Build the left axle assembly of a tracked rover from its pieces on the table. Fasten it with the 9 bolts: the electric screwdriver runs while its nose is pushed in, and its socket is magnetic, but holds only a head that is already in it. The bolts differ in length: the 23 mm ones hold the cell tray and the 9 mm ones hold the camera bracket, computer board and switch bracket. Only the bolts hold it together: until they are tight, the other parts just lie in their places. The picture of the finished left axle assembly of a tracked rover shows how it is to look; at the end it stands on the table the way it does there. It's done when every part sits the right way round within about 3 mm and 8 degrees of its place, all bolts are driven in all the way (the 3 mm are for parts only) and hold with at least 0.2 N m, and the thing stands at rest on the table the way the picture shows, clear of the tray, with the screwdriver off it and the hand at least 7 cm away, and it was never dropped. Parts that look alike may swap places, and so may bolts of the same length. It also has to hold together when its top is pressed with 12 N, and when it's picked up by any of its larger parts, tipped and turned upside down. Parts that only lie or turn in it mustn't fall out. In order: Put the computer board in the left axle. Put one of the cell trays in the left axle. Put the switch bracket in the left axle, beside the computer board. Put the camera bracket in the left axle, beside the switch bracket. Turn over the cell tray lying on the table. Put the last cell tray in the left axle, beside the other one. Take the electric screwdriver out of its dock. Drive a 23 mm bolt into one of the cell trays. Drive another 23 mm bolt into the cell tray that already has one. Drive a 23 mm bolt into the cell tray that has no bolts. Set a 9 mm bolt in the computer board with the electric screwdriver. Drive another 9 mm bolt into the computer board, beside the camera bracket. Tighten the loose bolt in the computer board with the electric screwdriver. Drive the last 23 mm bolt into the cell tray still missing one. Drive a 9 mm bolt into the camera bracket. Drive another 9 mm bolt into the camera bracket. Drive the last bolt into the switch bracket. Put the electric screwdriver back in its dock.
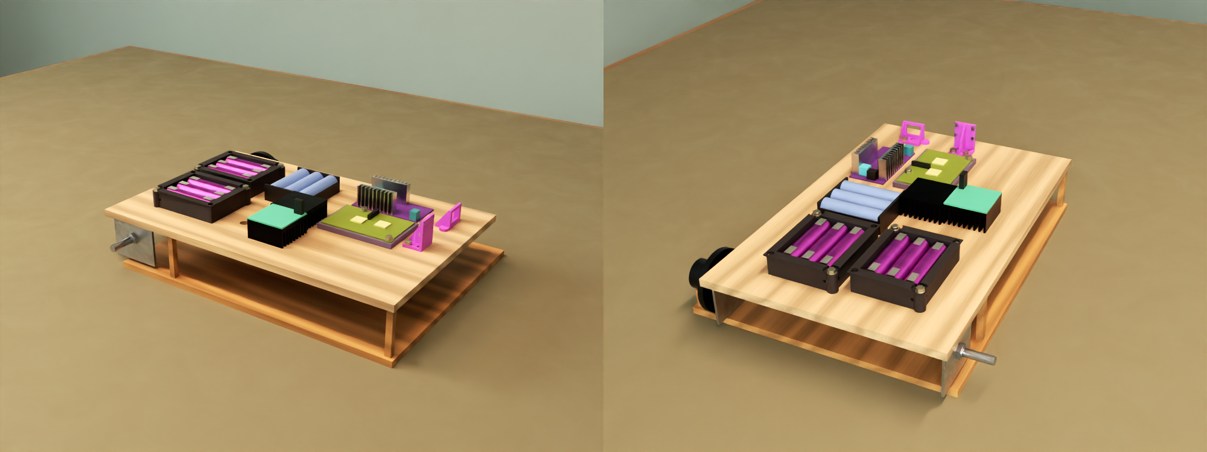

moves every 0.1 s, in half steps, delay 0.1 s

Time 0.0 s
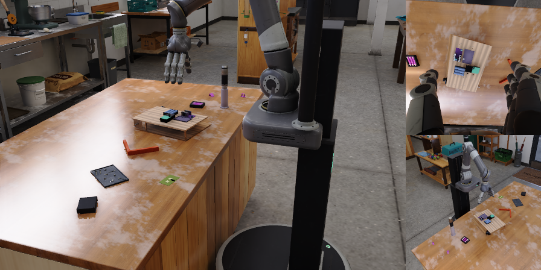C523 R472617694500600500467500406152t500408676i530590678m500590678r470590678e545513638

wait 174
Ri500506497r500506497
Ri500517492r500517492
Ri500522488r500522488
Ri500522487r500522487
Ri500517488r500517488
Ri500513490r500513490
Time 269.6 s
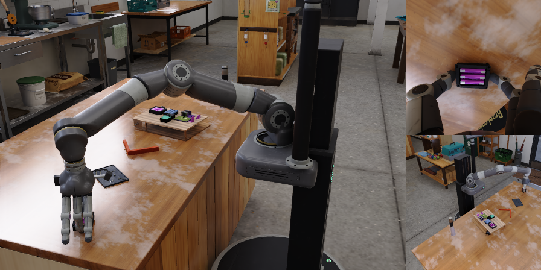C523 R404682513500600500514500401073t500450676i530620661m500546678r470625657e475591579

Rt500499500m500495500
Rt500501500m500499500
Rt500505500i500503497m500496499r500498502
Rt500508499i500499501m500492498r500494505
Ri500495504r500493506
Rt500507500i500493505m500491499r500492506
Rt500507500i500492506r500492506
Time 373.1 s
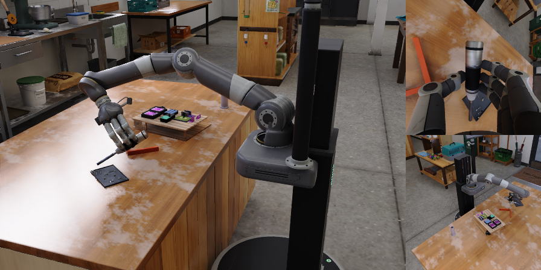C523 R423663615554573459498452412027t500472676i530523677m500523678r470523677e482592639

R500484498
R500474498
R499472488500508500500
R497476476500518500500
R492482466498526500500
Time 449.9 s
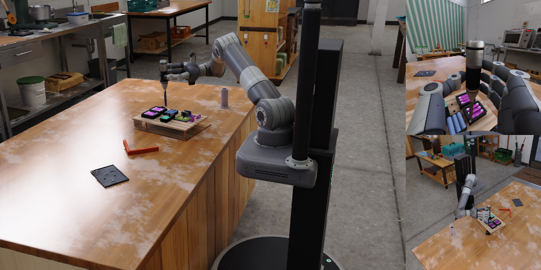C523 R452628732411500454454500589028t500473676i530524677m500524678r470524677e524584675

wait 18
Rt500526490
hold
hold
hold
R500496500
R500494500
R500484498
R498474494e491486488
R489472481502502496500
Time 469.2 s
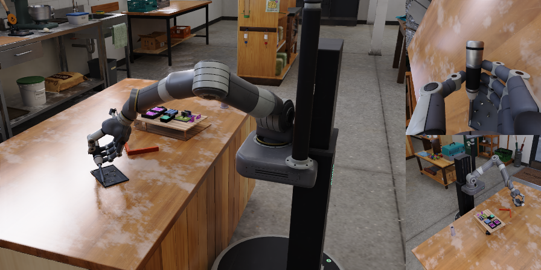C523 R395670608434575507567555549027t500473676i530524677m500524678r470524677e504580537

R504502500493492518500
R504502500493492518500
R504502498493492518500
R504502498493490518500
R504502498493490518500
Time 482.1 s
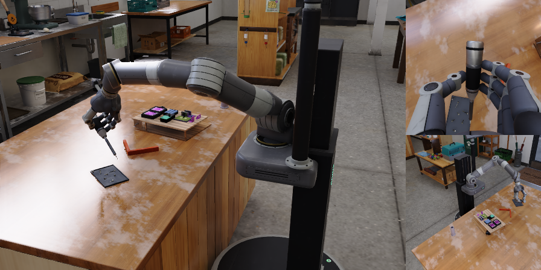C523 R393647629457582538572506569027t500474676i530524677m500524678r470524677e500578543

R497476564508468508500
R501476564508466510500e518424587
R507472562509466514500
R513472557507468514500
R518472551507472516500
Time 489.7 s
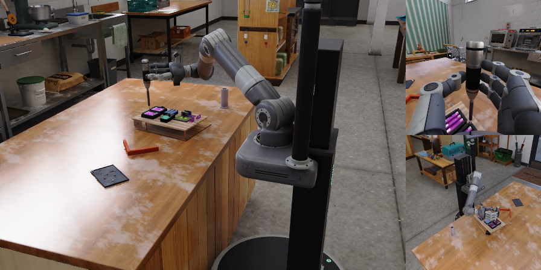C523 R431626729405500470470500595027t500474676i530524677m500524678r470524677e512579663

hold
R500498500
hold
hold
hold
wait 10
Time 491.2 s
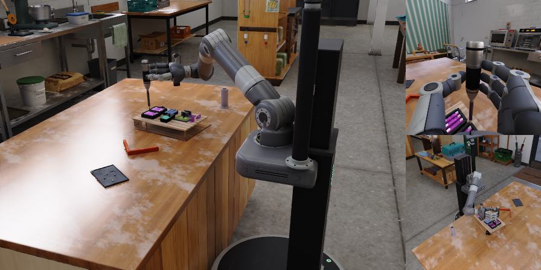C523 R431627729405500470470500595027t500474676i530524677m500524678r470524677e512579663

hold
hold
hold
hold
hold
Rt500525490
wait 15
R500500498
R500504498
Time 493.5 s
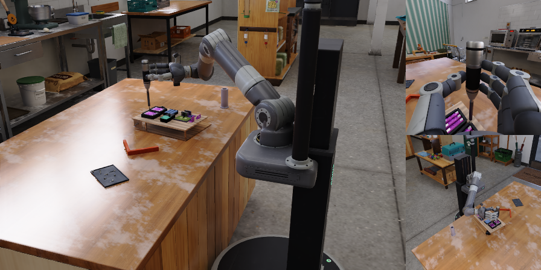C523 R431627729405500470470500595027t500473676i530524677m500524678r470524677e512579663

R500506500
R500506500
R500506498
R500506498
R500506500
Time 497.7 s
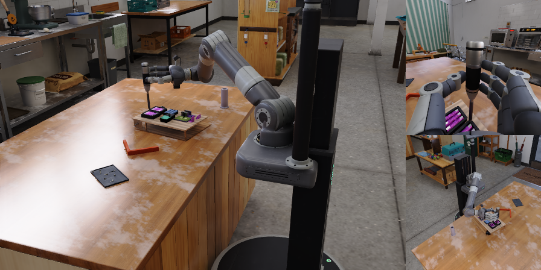C523 R431630729405499470470500595027t500473676i530524677m500524678r470524677e511580664

R500506500
R500508502
R502510502
R500510500r500486495
hold
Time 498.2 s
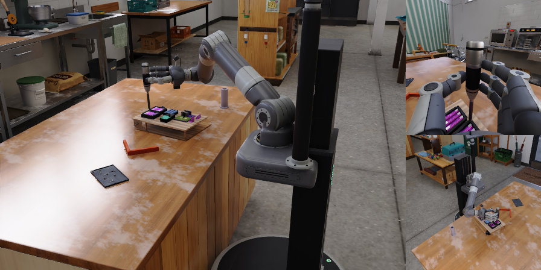C523 R431631729405499470470500595027t500473676i530524677m500524678r470524677e511581665

hold
hold
R502508500
hold
hold
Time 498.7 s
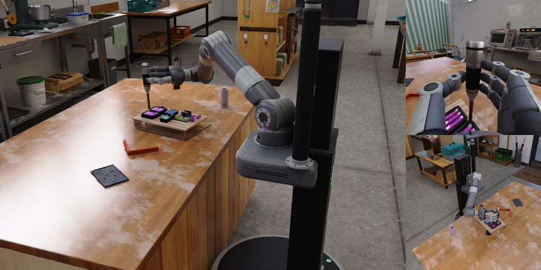C523 R431631729405499470470500595027t500473676i530524677m500524678r470524677e511581665

hold
hold
hold
R498508500
hold
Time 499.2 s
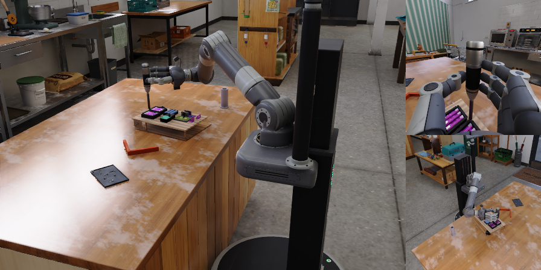C523 R431631729405499470470500595027t500473676i530524677m500524678r470524677e511581665

R500508500
R500508500500500500500
R500508498
hold
R500508500
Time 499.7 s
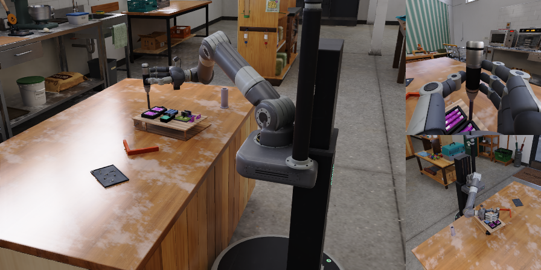C523 R431631729405499470470500595027t500473676i530524677m500524678r470524677e511581665

hold
hold
hold
hold
hold
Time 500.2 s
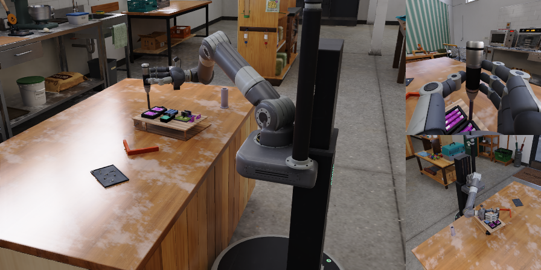C523 R431631729405499470470500595027t500473676i530524677m500524678r470524677e511581665

R500508500
hold
hold
R500508500
hold
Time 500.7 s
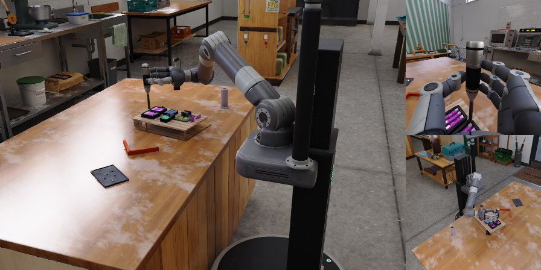C523 R431631729405499470470500595027t500473676i530524677m500524678r470524677e511581665

hold
hold
R498508500
hold
hold
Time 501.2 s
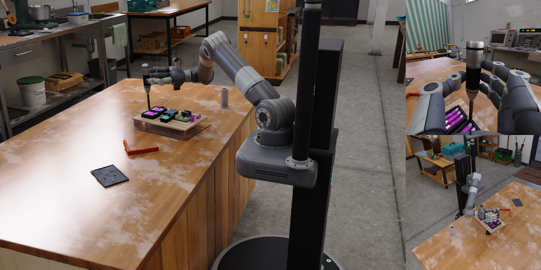C523 R431632729405499470470500595027t500473676i530524677m500524678r470524677e511581665

Rr500486496
hold
R500508500
Rm500485494
hold
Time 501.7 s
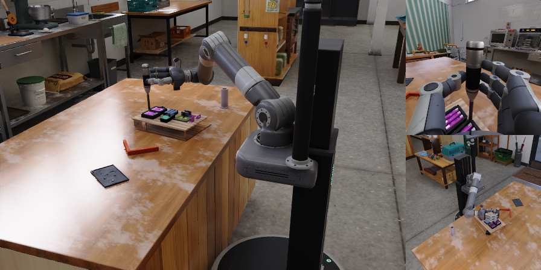C523 R431632729405499470470500595027t500473676i530524677m500524678r470524677e511582665

R498508500
Rm500485495
R500508500
hold
R500508500
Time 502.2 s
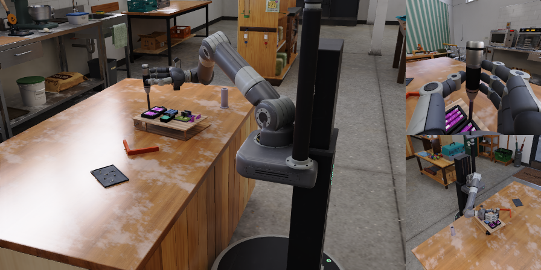C523 R431632729405499470470500595027t500473676i530524677m500524678r470524677e511582665

hold
R498510498
hold
hold
hold
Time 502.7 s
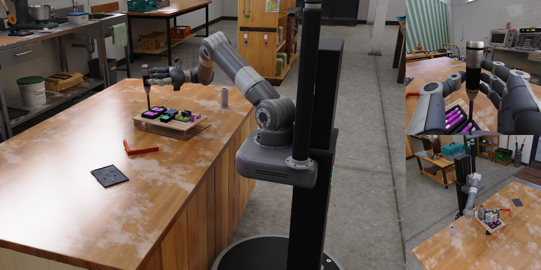C523 R431632729405499470470500595027t500473676i530524677m500524678r470524677e511582665

hold
hold
Ri500484494r500485495
Ri500482493m500483493
Rt500524491i500483494m500484494
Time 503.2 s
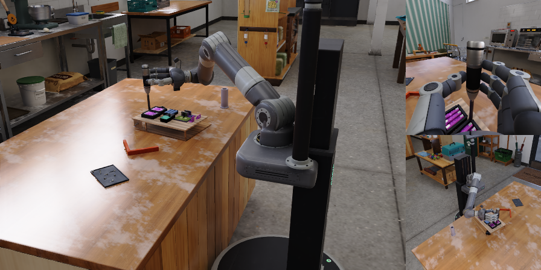C523 R431632729405499470470500595027t500474675i530525678m500525678r470525678e511582665

Ri500484494
hold
R500506500
R500500500
R500492500t500525490
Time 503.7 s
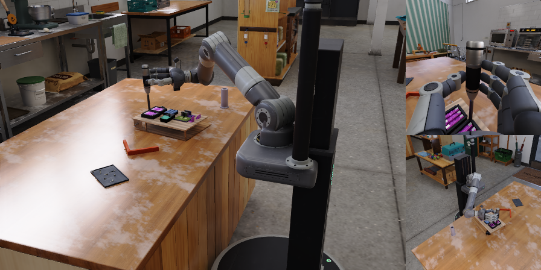C523 R431632729405499470470500595027t500473676i530525677m500524678r470524677e511582665

R500486500i500485495
R500482500
R500476500
R500478498
hold
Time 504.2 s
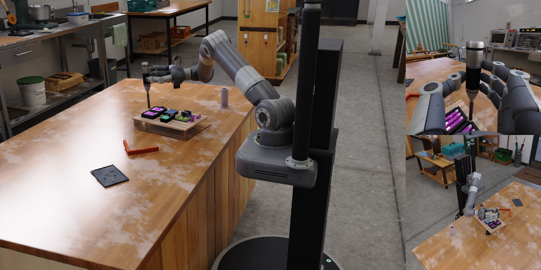C523 R431629729405499470470500595027t500473676i530524677m500524678r470524677e512580664

R500496500
hold
hold
hold
hold
hold
hold
Rm500485495
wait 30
R500494500
R502486500
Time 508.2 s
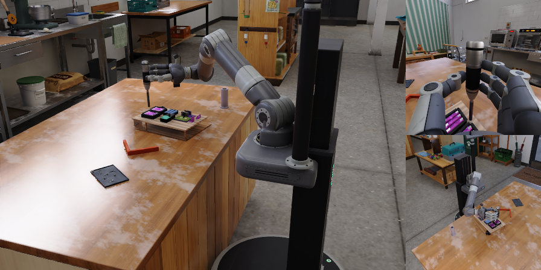C523 R431628729405499470470500595027t500473676i530524677m500524678r470524677e512579664

R504476500
R512476503502500494500
R522480507503500486500
R535484512507500478500e503480488
R545492518509500472500
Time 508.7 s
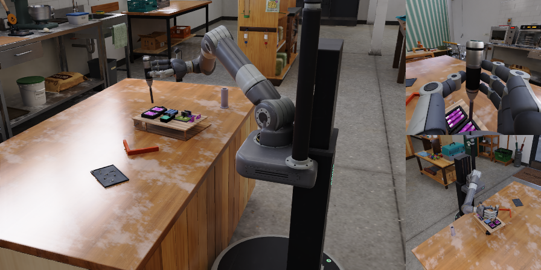C523 R435623730405507470470500595027t500473676i530524677m500524678r470524677e513575662

R553490519511500469500
R557484519510500467500
R557478519510498465500
R553480519512498465500
R553482521512500465500
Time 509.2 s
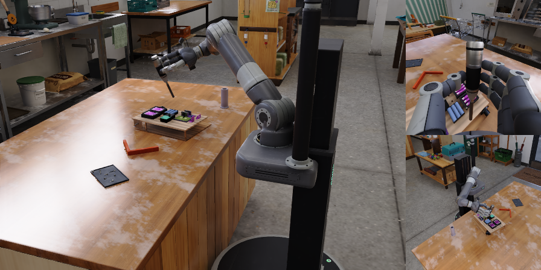C523 R449620735412538472470500595027t500473676i530524677m500524678r470524677e517569659

R553480519510500465500
R553484519510500465500
R553488521510500465500
R551490520510500467500
R553490519510500467500
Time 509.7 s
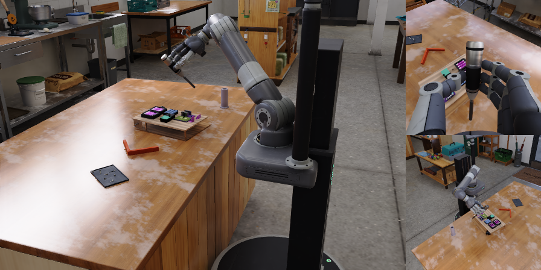C523 R464617741429567478470500596027t500473676i530524677m500524678r470524677e519566657

R551496520510498465500e494506504
R549506520510498465500
R545520520510500465500m500486495
R547532518510500467500
R543546516511500469500
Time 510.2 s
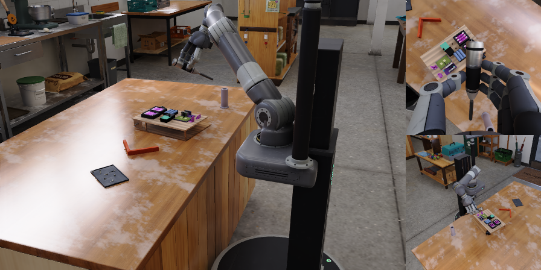C523 R479620747455588486470500596027t500473676i530524677m500524678r470524677e518567658

R539562514509500472500
R533574512507500474500
R529582513507500476500e464528494
R527584511507498480500
R526588507507498482500
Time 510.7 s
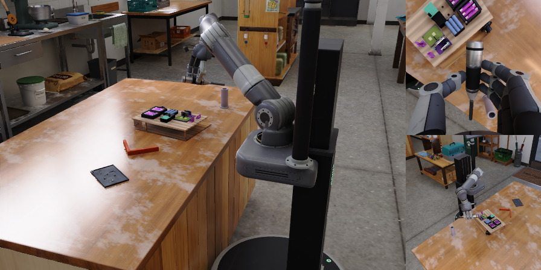C523 R489640751478597492470501596028t500473676i530524677m500524678r470524677e511572657

R524590507507500484500
R520590507505502486500e464536500
R516590507503500486500
R518590505505500486500
R514580501506500490500
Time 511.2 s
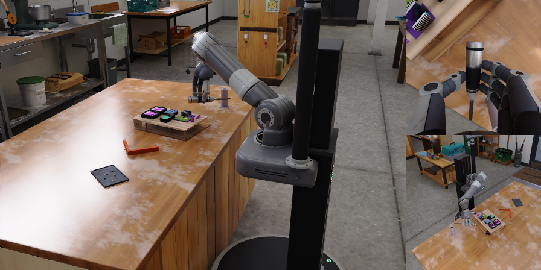C523 R495666754492600496470501595027t500473676i530524677m500524678r470524677e502581657

R510566502504500492500
R506548502502500494500
R504532500
R502514498
R502504500502500500500
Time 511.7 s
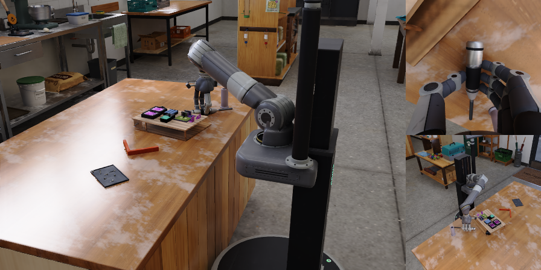C523 R497680754498600498470501595027t500473676i530524677m500524678r470524677e498588658

R500502500
hold
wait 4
R500504500t500521492i500488496m500489496r500488496
Rt500508498i500495499m500496499r500495499
Rt500499500i500501500m500501500r500501500
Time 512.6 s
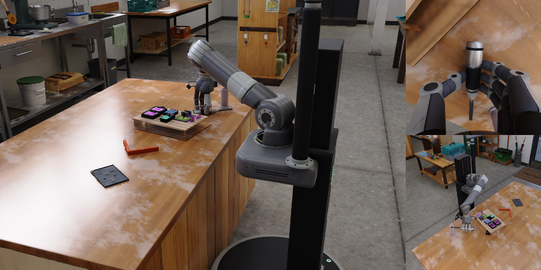C523 R497681754498600499470500595028t500473676i530524677m500524678r470524677e497588658

Rt500498500i500502500m500502500r500502500
Rt500498500i500503500m500503500r500503500
Rt500497500i500504500m500504500r500504500
hold
Ri500501500
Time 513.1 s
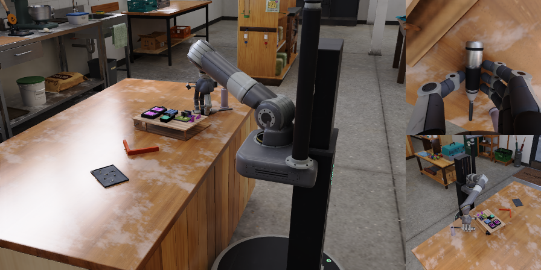C523 R497681754498600499470500595036t500469676i530528677m500528678r470528678e497589658

hold
Ri500501500m500501500r500501500
hold
Ri500501501
Rt500499500i500501501
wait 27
R502500500500500498500
R504502500502500496500
hold
R500500500
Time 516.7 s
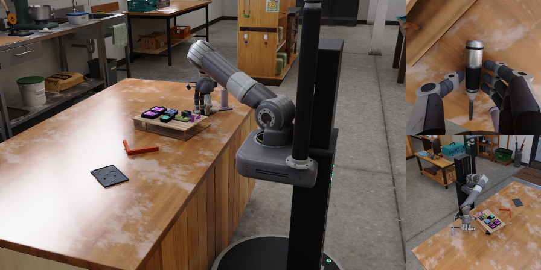C523 R498681754499600500470500595040t500467676i530531678m500530678r470530678e497589657

hold
Rt500506500i500495500m500495500r500496500
hold
Rt500506500i500495500r500496500
Rt500501499i500495500m500495500r500496500
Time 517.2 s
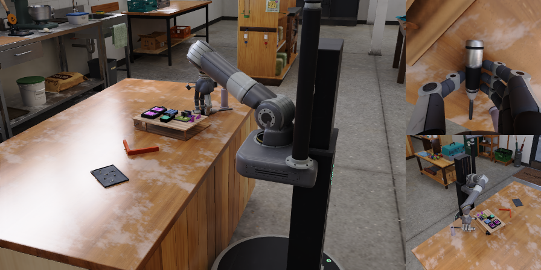C523 R498681754500600500470500595032t500471676i530527678m500526678r470527678e497589657

Ri500495500m500499500r500496500
Rt500502499i500499500r500501500
Rt500513496i500496498m500496498r500497499
Rt500523492i500491496m500490497r500492497
Rt500529488i500485494m500485495r500486495
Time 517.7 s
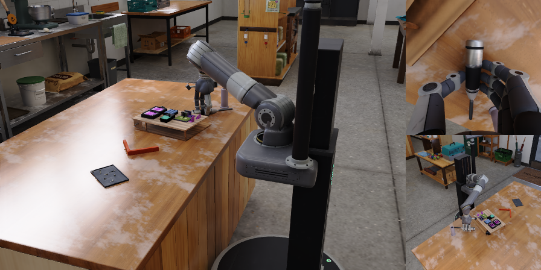C523 R498681754499600500470500596029t500472676i530525678m500525678r470525678e497589657

Rt500527489
hold
Ri500485495
hold
hold
hold
hold
hold
hold
hold
hold
hold
Rr500486496
hold
hold
hold
hold
hold
hold
Rt500526490
hold
hold
hold
Rm500485495
hold
hold
hold
hold
hold
hold
hold
hold
Rr500486495
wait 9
Rt500525490
hold
hold
R500496500
R500490500e498504498
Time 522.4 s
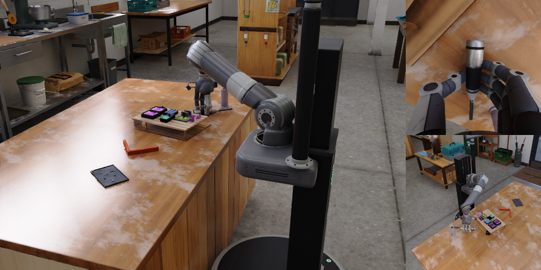C523 R498681754500600500470500595028t500474675i530525678m500525678r470525677e497589657

R500478500
R494466496500502500500
R481454487500508502500
R465452476500512504500
R448452466500516504500
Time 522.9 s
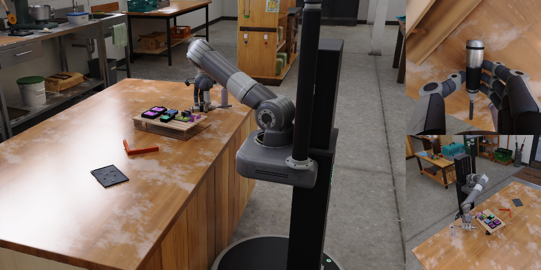C523 R496675753499600500473500596028t500474675i530525678m500525678r470525677e496587655

R440456459500518504500
R434460457500520506500
R434464455500520508500e474486451
R436464455500520508500
R436464453502522506500
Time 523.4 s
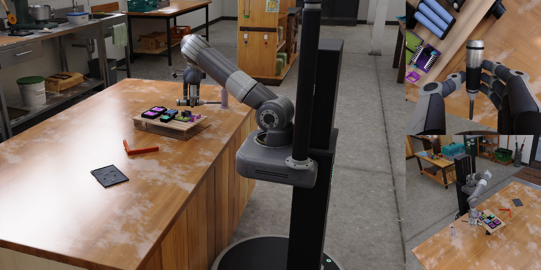C523 R480664742493600502490498599028t500474675i530525678m500525678r470525677e491581643

R440464455502522506500
R442468453502520506500
R444470453502520506500
R441472449502522506500
R443476449502522506500e479502439
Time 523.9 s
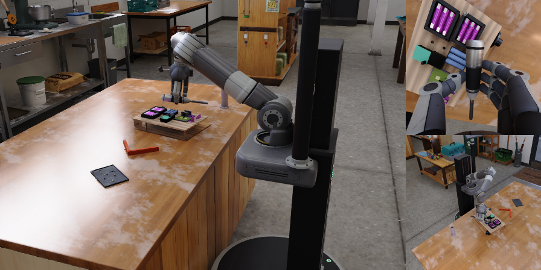C523 R463655729488599506511495599028t500474675i530525678m500525678r470525677e486577627

R443480449502520506500
R443482449504520506500
R444482451504522506500
R446486451504522506500
R448490450504520506500
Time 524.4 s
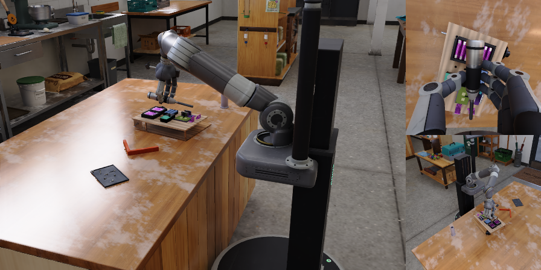C523 R447650716484598513532493595028t500474675i530525678m500525678r470525677e481577610

R449490446504520504500e483522437
R451490444504522504500
R449490442506522504500
R451488444506520504500
R451488442506520506500t500525491
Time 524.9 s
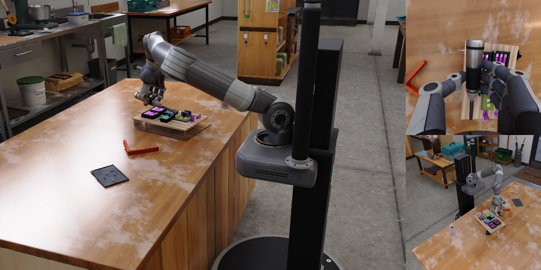C523 R433647701483596521551491585028t500474675i530525678m500525678r470525677e477583593

R453488444506520506500
R455490442506520504500e491538446
R455492442504522502500m500485495r500486495
R451496442506522502500t500525490
R453498442506520504500
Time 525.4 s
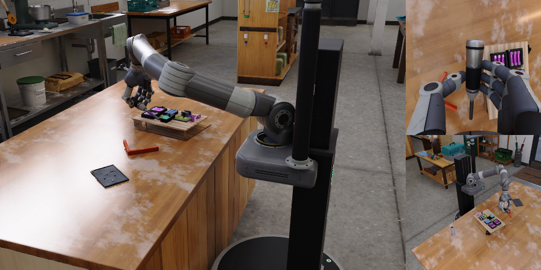C523 R420645685484594529568488573028t500474676i530524678m500525678r470525677e475592577

R455502440506520504500
R457504438506520502500
R457504436506520502500e496548464
R457504436506520502500
R457512436506520502500
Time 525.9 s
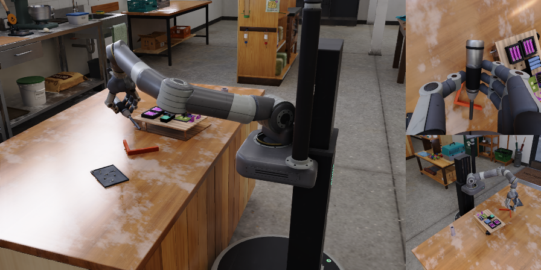C523 R408646668489592538581486557028t500473676i530524678m500524678r470524677e474603565

R457518438506520500500
R457520438506520500500
R459520436506520502500
R461524436506518502500
R461528436506518500500e494540502
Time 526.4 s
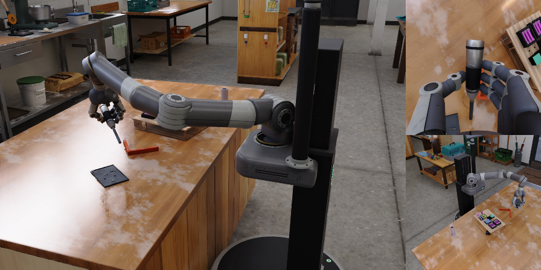C523 R396651651497589545591484539028t500473676i530524678m500524678r470524677e473614561

R461532438506518500500
R461536440506518500500
R467534444506516500500
R472532451504514500500
R480520467502510500500
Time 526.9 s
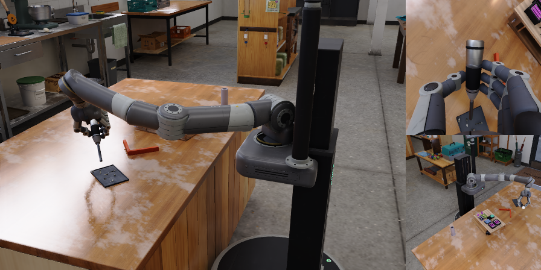C523 R386660633505586551596481521028t500473676i530524678m500524678r470524677e471623564

R491506482
R498500494
hold
hold
hold
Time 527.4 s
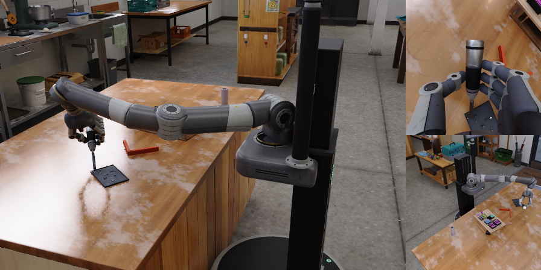C523 R383663629508585552597481516028t500473676i530524678m500524678r470524677e470624567

hold
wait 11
R500496500500502500500
hold
R500498500500500500500
hold
